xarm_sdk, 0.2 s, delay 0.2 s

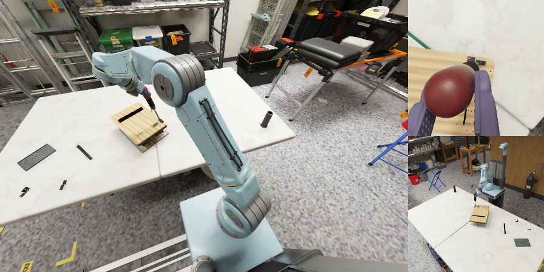R 628 221 293, 32 -44 -84, -66 -74 13, 34. Base. Camera 11 159 673, 59 -21 -78, -34 -94 0
arm.set_servo_cartesian([627.9, 221.5, 292.6, 170.9, -32.0, -37.0])
arm.set_gripper_position(400)
base.move(0.0, 0.0, 0.0)

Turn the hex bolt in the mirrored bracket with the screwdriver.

arm.set_servo_cartesian([623.9, 214.9, 293.2, 172.5, -31.1, -37.7])
arm.set_gripper_position(295)
base.move(0.1, 0.2, 0.0)
